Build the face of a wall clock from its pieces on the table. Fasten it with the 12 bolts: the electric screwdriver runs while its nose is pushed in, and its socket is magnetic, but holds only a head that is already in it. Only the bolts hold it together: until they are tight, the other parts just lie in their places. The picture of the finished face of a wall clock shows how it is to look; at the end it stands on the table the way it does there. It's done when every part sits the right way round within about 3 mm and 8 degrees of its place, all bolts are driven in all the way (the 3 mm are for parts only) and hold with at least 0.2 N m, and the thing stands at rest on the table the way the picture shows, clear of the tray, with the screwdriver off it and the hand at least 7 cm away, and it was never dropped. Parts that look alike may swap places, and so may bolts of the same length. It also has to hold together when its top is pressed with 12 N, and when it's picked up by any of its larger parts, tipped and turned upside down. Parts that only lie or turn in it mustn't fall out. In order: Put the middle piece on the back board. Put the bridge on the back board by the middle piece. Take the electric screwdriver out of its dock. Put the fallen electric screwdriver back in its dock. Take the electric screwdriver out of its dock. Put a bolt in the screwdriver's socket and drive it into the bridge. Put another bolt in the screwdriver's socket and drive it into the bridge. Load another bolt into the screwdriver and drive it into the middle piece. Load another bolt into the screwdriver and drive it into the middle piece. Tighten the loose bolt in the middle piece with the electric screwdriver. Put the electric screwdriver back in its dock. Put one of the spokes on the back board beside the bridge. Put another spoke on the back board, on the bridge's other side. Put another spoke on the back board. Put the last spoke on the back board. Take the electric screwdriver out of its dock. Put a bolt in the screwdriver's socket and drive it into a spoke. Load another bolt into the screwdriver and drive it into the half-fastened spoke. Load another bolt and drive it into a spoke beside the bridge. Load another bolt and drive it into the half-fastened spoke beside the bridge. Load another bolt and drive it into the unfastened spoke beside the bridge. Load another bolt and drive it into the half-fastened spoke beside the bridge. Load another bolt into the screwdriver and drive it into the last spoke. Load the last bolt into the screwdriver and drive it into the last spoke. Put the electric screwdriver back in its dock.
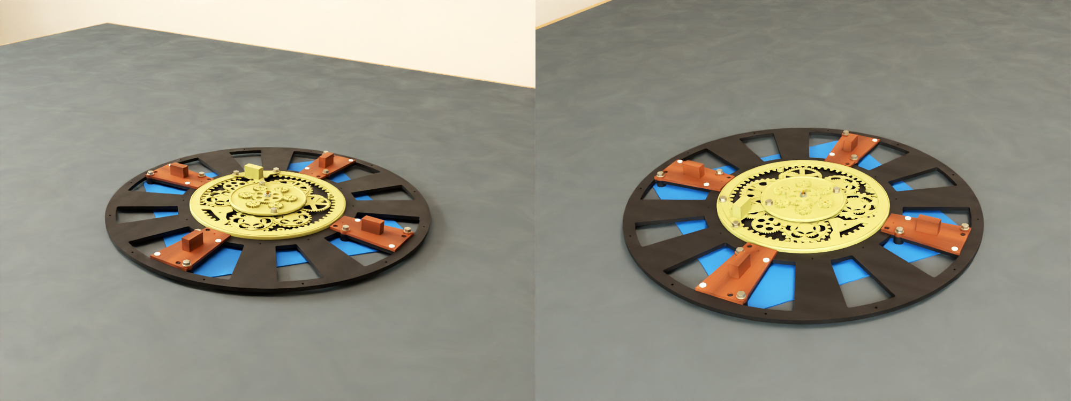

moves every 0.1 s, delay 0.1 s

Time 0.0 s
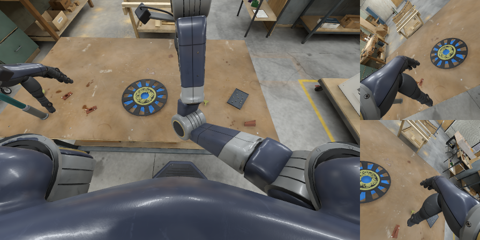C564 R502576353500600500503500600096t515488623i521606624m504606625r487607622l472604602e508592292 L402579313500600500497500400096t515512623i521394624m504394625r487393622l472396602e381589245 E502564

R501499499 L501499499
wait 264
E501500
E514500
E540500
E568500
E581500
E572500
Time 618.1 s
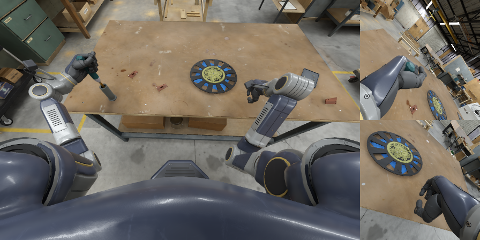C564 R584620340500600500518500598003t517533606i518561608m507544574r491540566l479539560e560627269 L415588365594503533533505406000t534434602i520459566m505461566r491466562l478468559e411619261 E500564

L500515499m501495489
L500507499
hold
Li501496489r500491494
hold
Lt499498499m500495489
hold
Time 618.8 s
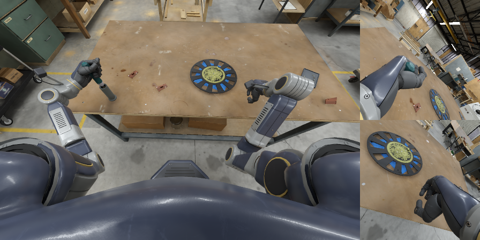C564 R584620340500600500518500598003t517533606i518561608m507544574r491540566l479539560e560627269 L415594366594503533533505406000t534435602i521459566m506461566r491466562l478468559e414621261 E500564

L501499498
L501500498l500490491
L501502499
L500503499m499495489
L500504499
L500504499t500498499e498500498
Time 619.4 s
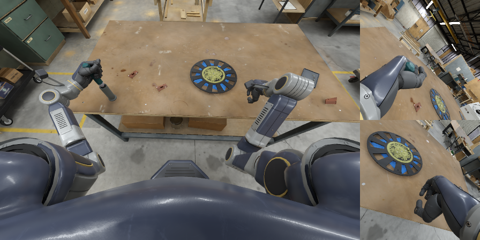C564 R584620340500600500518500598003t517533606i518561608m507544574r491540566l479539560e560627269 L415596365594503533533505406000t534435602i521459566m505461566r491466562l478468559e414621260 E500564

L501504499
L500503499
L501503499t499498498
L501503499
L501502499
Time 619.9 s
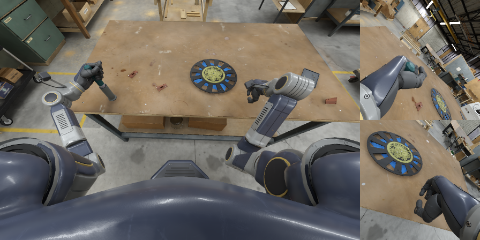C564 R584620340500600500518500598003t517533606i518561608m507544574r491540566l479539560e560627269 L415598365594503533533505406000t535435602i521459566m505461566r491466562l478468559e414621260 E500564

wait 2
Lm500495489
Li500495490r498492494
hold
L501500498500500500500t500500501i500500499m500500498r500498499l499495496
Lt505498500i501499506m500500502r500498500
L501500499t518488495i502489519m500494516r500498507l499495499
L501499499t526477486i502475531m500478533r498485526l498492510
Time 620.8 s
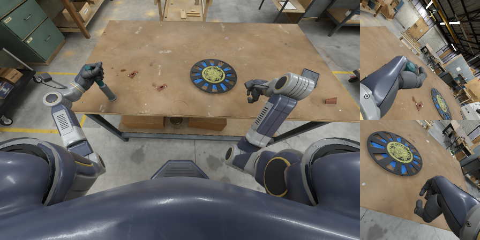C564 R584620340500600500518500598003t517533606i518561608m507544574r491540566l479539560e560627269 L415599365594503533533505406000t538435603i521459571m505461570r490467564l477468561e414621260 E500564

Lt521472477i501465529m499461537r497469536l494480523
Lt510476477i501473517m500463525r497463531l493472524
Lt496477481i501486505m500479508r498470515l492473516
Lt491478485i500494501m500490502r499484505l496486507
Lt489488495r500493501l499493503
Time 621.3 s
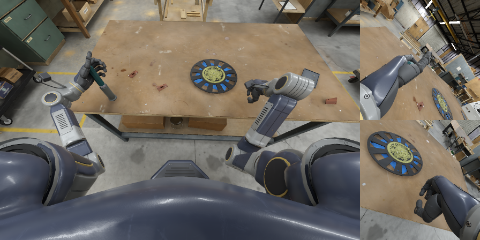C564 R584620340500600500518500598003t517533606i518561608m507544574r491540566l479539560e561627269 L415599365594503533533506406000t574414583i523423604m505420610r487429604l469440588e414621260 E500564

Ll500496501
L501501500t492496501
L500502500t491496502
L497502500t490496502
L493503501t490495501
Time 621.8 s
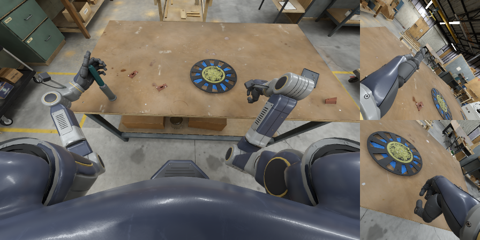C564 R584620340500600500518500598003t517533606i518561608m507544574r491540566l479539560e560627269 L414599365594503533533506406000t567406579i523420604m505416611r487422605l468431591e414621260 E500564

L489503506t492496500
L487503511
L484501513t494497500
L480498511t501500500
L474497507t506503500
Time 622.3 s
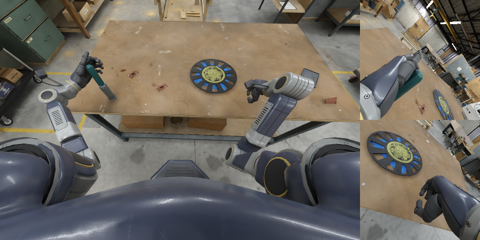C564 R584620340500600500518500598003t517533606i518561608m507544574r491540566l479539560e560627269 L408599369594503533533505406000t557401580i523420604m505416611r487422605l468431591e410618264 E500564

L470497505t505502499
L467497505t505503500
L466497506t503502500e480476514
L468498506
L471498505
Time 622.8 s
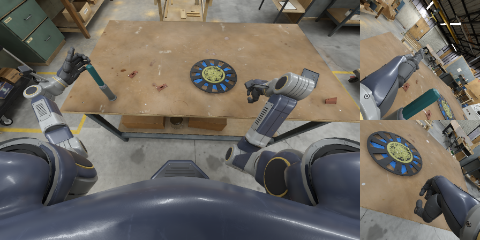C564 R584620340500600500518500598003t517533606i518561608m507544574r491540566l479539560e560627269 L391598373594503533533505406000t563404580i523420604m505416611r487422605l468431591e400608272 E500564

L480498503
L487498501
hold
hold
L501499499
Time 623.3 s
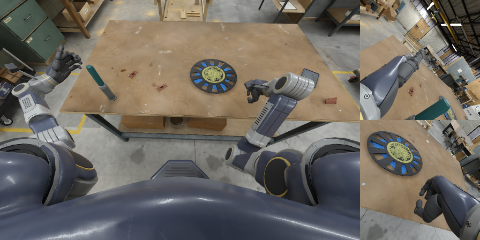C564 R584620340500600500518500598003t517533606i518561608m507544574r491540566l479539560e560627269 L381598375594503533533505406000t564404580i523420604m505416611r487422605l468431591e395599278 E500564

hold
hold
hold
hold
hold
hold
hold
hold
hold
hold
hold
L501499499
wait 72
Rt500499501i499501502
Rt501494507i498509510
Rt501478517i497525517
Rt501464516i497533513
Rt500466509i500533504
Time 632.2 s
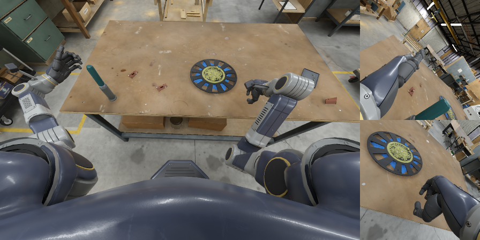C564 R584620340500600500518500598018t518525615i516573620m507544574r491540566l479539560e560627269 L381598375594503533533505406000t564404580i523420604m505416611r487422605l468431591e395599278 E500564

Rt498477501
Rt497490498i501508498
hold
hold
Rt499507501i499497501
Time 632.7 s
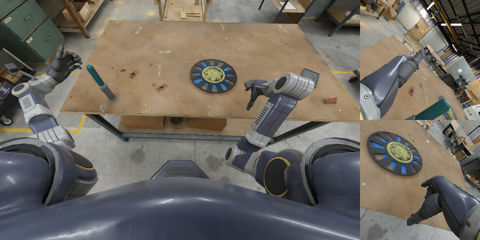C564 R584620340500600500518500598069t516489623i516603625m507544574r491540566l479539560e560627269 L381598375594503533533505406000t564404580i523420604m505416611r487422605l468431591e395599278 E500564

R503499500500502500500t499516501i499489500
R506498501500504500500t500515501i500489500
R511498503500507500500t500512500i500490499
R517497504500510500500t500512500i500489500
R520497505500512500500t500513500i500487500
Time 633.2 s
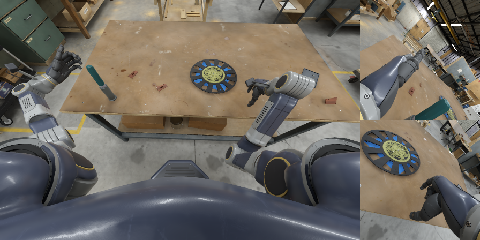C564 R586620340500600500524500597046t515505625i515590625m507544574r491540566l479539560e561626270 L381598375594503533533505406000t564404580i523420604m505416611r487422605l468431591e395599278 E500564

R521497505500513500500t500512500i500487500
R521496505501514500500t500509500i500488500
R523497505501515500500t500508500i500488500
R529498508500518500500t500509500i500490500
R535498510500522500500t500508500i500495500
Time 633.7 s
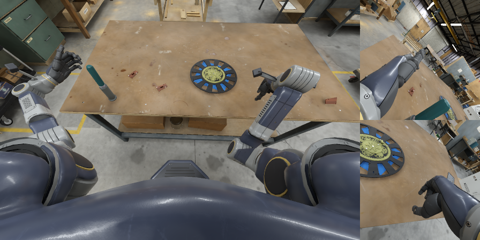C564 R597618344500600501547500588020t515522625i515570625m507544574r491540566l479539560e563624275 L381598375594503533533505406000t564404580i523420604m505416611r487422605l468431591e395599278 E500564

R538499511500525500500t500504500i500497500
R539500510500525499500t500502499i500497499
R539502510500525499500t501507498i502490498m500500499r499500499l500500498
R538505510500525500500t501513496i502486496m500500497r500500497l500500497
R537512511500525499500t501512496i502488496m500500497r500500497l501500497
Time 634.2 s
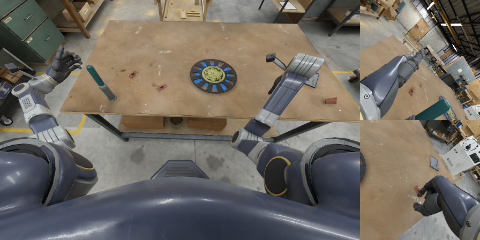C564 R617618350500600500581500558006t515531624i516561625m507544574r490540565l479539559e567618285 L381598375594503533533505406000t564404580i523420604m505416611r487422605l468431591e395599278 E500564

R536520510500524499500t499495502i498508502m500500502r500500502l500500502
R533526509501521499500m500500502r500500502l500500502
R529528508501519499500m499500502r500500502
R521522506500514500500r500500501
R513514504500509500500i500501500m500500501
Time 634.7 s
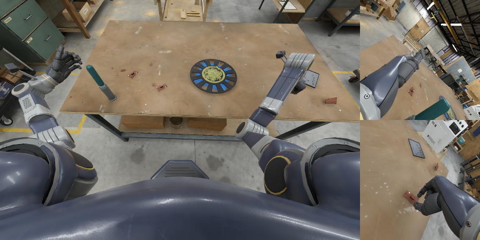C564 R636629356500600500598500520006t515531624i515562625m506544574r490540565l479539559e571613291 L381598375594503533533505406000t564404580i523420604m505416611r487422605l468431591e395599278 E500564

R506507501i500501500
hold
R501500499
hold
hold
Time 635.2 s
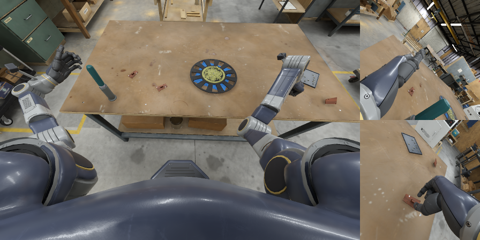C564 R639633357500600500599500512008t515530625i515563625m506544575r490540566l479539559e572611293 L381598375594503533533505406000t564404580i523420604m505416611r487422605l468431591e395599278 E500564

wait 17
R500500499
R501503498
R502508497500501500500
R504515495
R505520494500501500500
R504519495
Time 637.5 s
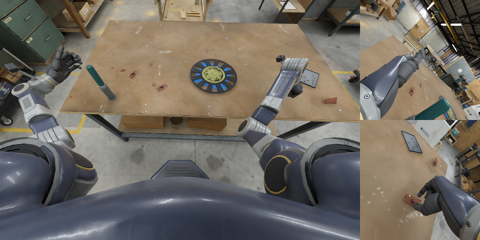C564 R640636356500600500599500511008t515530625i515563625m506544575r490540566l479539559e572612291 L381598375594503533533505406000t564404580i523420604m505416611r487422605l468431591e395599278 E500564

R502514496
R501509497
R501504499
R500501500
R500500499
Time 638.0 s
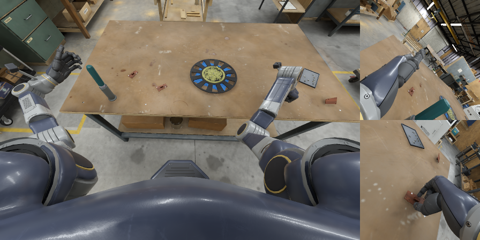C564 R641643355500600500599500511008t515530625i515563625m506544575r490540566l479539559e572614289 L381598375594503533533505406000t564404580i523420604m505416611r487422605l468431591e395599278 E500564

R500500499
Rt500505500i500497500
Rt500506500i500496500
Rt500506500i500496500
Rt500506500i500495500
Rt500505500i501496500
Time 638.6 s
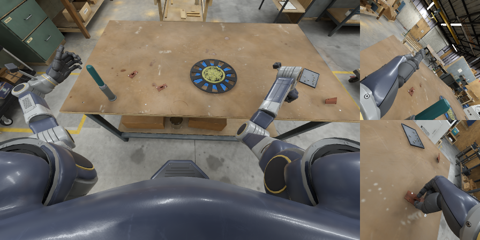C564 R641644355500600500599500511001t515536625i516559625m506544575r490540566l479539559e572614289 L381598375594503533533505406000t564404580i523420604m505416611r487422605l468431591e395599278 E500564

Rt500501499
Rt501505498i501495498m500500499
Rt501510496i501491496m500500497r500500497l500501498
Rt502514495i502488495l501500497
Rm500500497r500500497l501500497
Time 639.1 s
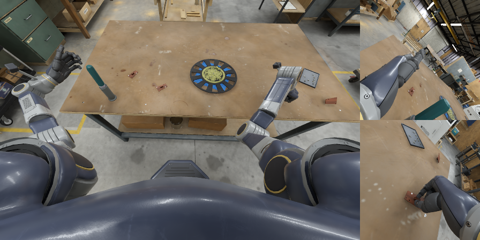C564 R641643355500600500599500511000t515538624i516557625m506544573r490540565l479539559e572614289 L381598375594503533533505406000t564404580i523420604m505416611r487422605l468431591e395599278 E500564

Rt501513496m500500497r500500497l501500498
Rm500500497r500500497l500500498
Rm500500497r500500497l500500498
Rm500500497r500500497l500500498
Rm500500497l500501498
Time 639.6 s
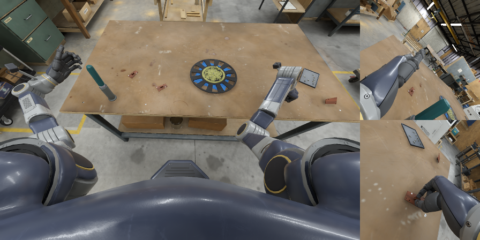C564 R641643355500600500599500511000t515539624i517557625m507544568r490540560l479539554e572614289 L381598375594503533533505406000t564404580i523420604m505416611r487422605l468431591e395599278 E500564

Rm500500497r500501498l500501498
Rm500500497
Rt502512496r499501499l500501499
Rm500501498r499501499
Rl500501499
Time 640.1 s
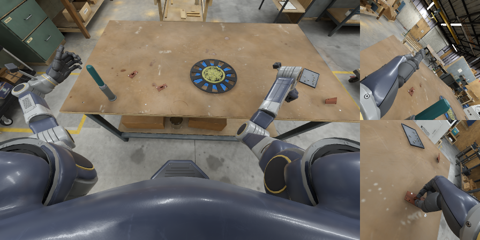C564 R641643355500600500599500511000t515539624i517557625m507544564r490541557l479541552e572614289 L381598375594503533533505406000t564404580i523420604m505416611r487422605l468431591e395599278 E500564

Rr500501499
Rr500501499
Rr500502499
hold
R500499499 L501498499
R500497499 L502495499
R500493499 L503490500
R501485499 L505484502
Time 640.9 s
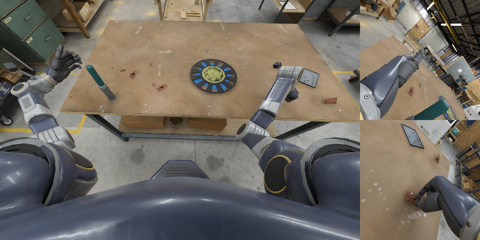C564 R641643355500600500599500511000t515539624i517557625m507545563r490543556l478542551e572614289 L381597375594503533533505406000t564404580i523420604m505416611r487422605l468431591e395599277 E500564

R496479500501498500500 L507478503
R485476502500495500500 L508472504
R471480504500490500500t502512495 L509469504
R459490507500485500500 L509467505e496494500
R452498509500482500500 L510467505
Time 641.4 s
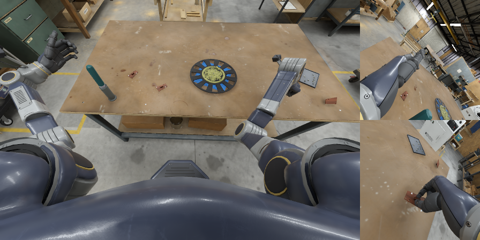C564 R632633356501600501598499521000t515539624i517557625m507545563r490543556l478542551e570614290 L385583378594503533533505406000t564404580i523420604m505416611r487422605l468431591e394599277 E500564

R450500509500481500500 L510467505
R450500508500481501500 L511468505
R450499509500481501500 L513469503
R450499509500481500500 L517471499
R450500509500481500500 L522475494
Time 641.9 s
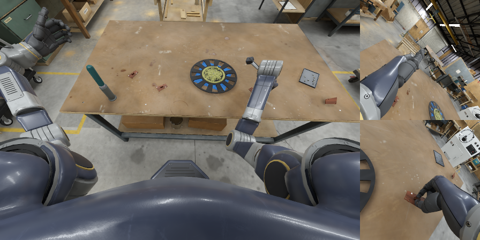C564 R601632362501600501582499558000t515539624i517557625m507545563r490543556l478542551e560621282 L393565381594503533533505406000t564404580i523420604m505416611r487422605l468431591e393595278 E500564

R450499509500482501500 L526482489e501509489
R450498509500482501500t503512496 L528489485
R451499509500481501500 L528495481
R451500509500481501500 L528500479
R450499509500481500500 L528504478
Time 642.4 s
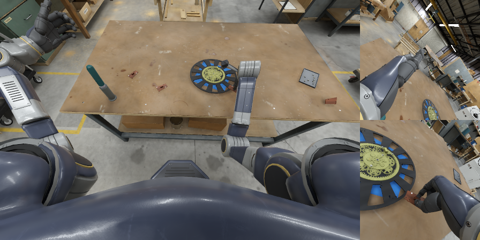C564 R577632367500600500559500580000t516539624i517557625m507545563r490543556l478542551e556623280 L406560374594503533533505406000t564404580i523420604m505416611r487422605l468431591e394601273 E500564

R450500509500481500500 L525507477
R450500509500481501500 L522510476
R450500509500482501500t502512496 L519514475e514519480
R450500509500482500500 L516517475
R451499509500481500500 L514518475
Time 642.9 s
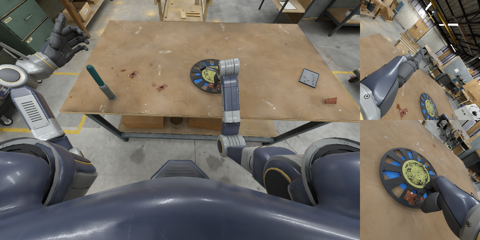C564 R548632373500600500528500596000t516539624i517557625m507545563r490543556l478542551e552622281 L417566361594503534534505406000t564404580i523420604m505416611r487422605l468431591e402612262 E500564

R452498509501481501500 L513519476
R452499509500481501500 L513519476
R451499509500482501500 L512518477
R453499508500483501500 L510516481
R460500506501485500500 L507512486
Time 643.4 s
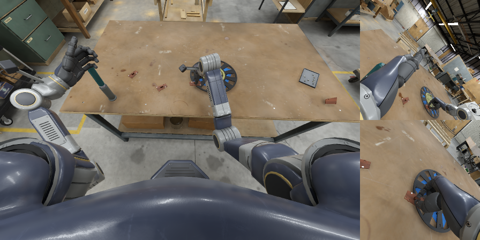C564 R521632378500600500492500600000t516539624i517557625m507545563r490543556l478542551e548618287 L424576349594502534534505406000t564404580i523420604m505416611r487422605l468431591e415623252 E500564

R472500504501489500500 L505507490
R485499502500494501500 L503503493
R495499500500497501500
hold
R501499499
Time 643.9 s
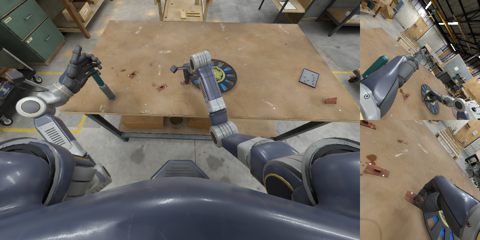C564 R510632380500600500478500597000t516539624i517557625m507545563r490543556l478542551e545615291 L425579345594503533533505406000t564404580i523420604m505416611r487422605l468431591e421625249 E500564

L501500499
B501499500
B503493500
B508484500
B513473500
B518464500
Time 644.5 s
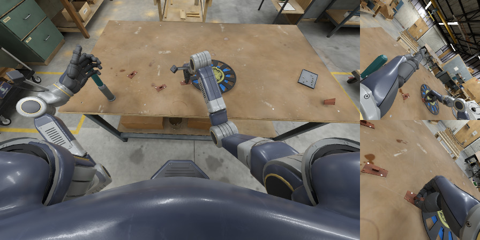C564 R511632380500600500478500597000t516539624i517557625m507545563r490543556l478542551e548616293 L426579346594502533533505406000t564404580i523420604m505416611r487422605l468431591e424625251 E500564

B521456500
B524450500
B527445501
B529442501
B529441500
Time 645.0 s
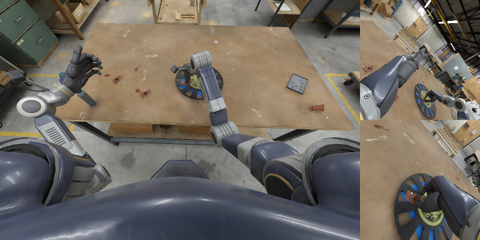C564 R511632380500600500478500598000t516539624i517557625m507545563r490543556l478542551e545616291 L426579345594503533533505406000t564404580i523420604m505416611r487422605l468431591e421625250 E500564

B528442500
B527445500
B525449500
B522455500
B518463501
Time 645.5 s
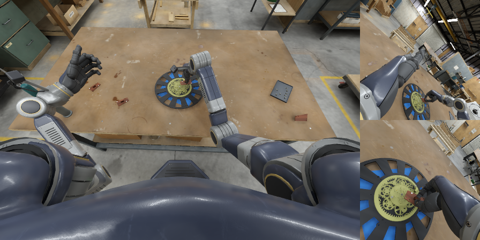C564 R510632380500600500478500598000t516539624i517557625m507545563r490543556l478542551e544616291 L425579345594503533533505406000t564404580i523420604m505416611r487422605l468431591e420625249 E500564

B513472500
B509481500
hold
hold
hold
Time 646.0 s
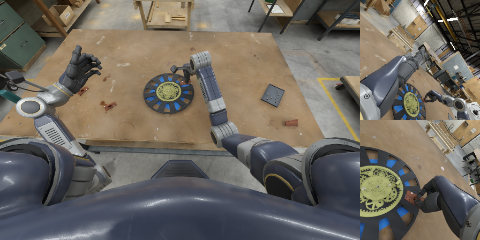C564 R510632380500600500478500597000t516539624i517557625m507545563r490543556l478542551e543616290 L425579345594503533533505406000t564404580i523420604m505416611r487422605l468431591e419625249 E500564

hold
hold
hold
hold
hold
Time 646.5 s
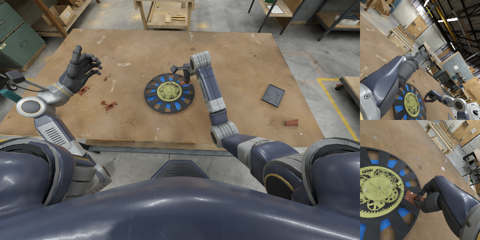C564 R510632380500600500478500598000t516539624i517557625m507545563r490543556l478542551e545616291 L425579345594503533533505406000t564404580i523420604m505416611r487422605l468431591e420625249 E500564

hold
Rt501512496
hold
R502500498
R504502495
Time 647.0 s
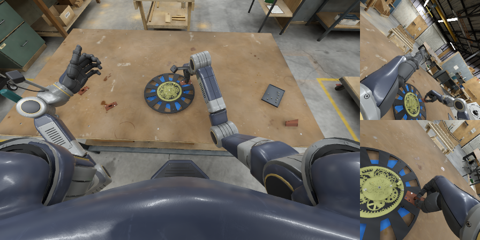C564 R510632380500600500478500598000t516539624i517557625m507545563r490543556l478542551e545616291 L425579345594503533533505406000t564404580i523420604m505416611r487422605l468431591e421625250 E500564

R505506494t502512496
R503512496
R501514498
R500512499
R501508499
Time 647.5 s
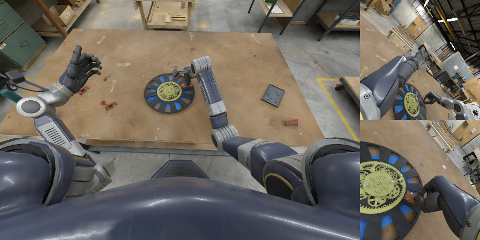C564 R511637378500600500478500598000t516539624i517557625m507545563r490543556l478542551e546618288 L425579345594503533533505406000t564404580i523420604m505416611r487422605l468431591e421625250 E500564

hold
hold
hold
hold
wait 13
Rt503511496
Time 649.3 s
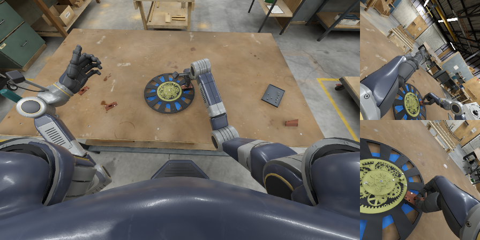C564 R511639378500600500478500598000t516539624i517557625m507545563r490543556l478542551e546618287 L425579345594503533533505406000t564404580i523420604m505416611r487422605l468431591e421625250 E500564

hold
hold
hold
Rt501512496
hold
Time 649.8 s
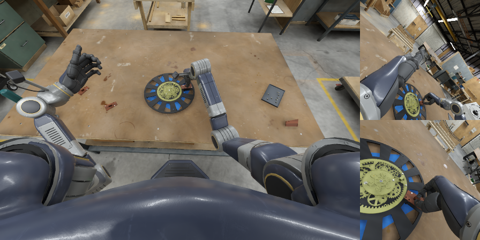C564 R511639378500600500478500598000t516539624i517557625m507545563r490543556l478542551e546618287 L425579345594503533533505406000t564404580i523420604m505416611r487422605l468431591e421625250 E500564

hold
hold
R501500498501501500500
R502502497502503500500
R503504496502504501500
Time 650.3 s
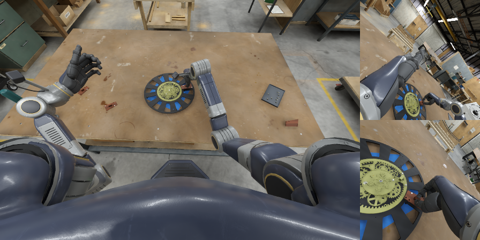C564 R512639378500600501480499598000t516539624i517557625m507545563r490543556l478542551e546619286 L425579345594503533533505406000t564404580i523420604m505416611r487422605l468431591e421625250 E500564

R503504495501504501500
R502504497501503500500
R501504499
R501503499t502511496
R501501499
